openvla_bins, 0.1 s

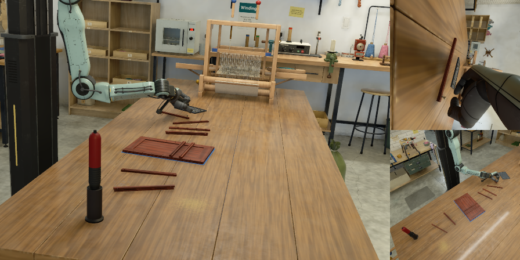R -21 -97 2248, 76 49 42, -29 -32 90, 1, tips 22 42 128, 25 71 130, 7 52 89, -13 49 80. Base. Camera 566, 7 -96 -28

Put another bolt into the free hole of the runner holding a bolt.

132 124 141 125 120 146 5 128 127 128 128 129 128 128 128 128 128 128 128 128 128 128
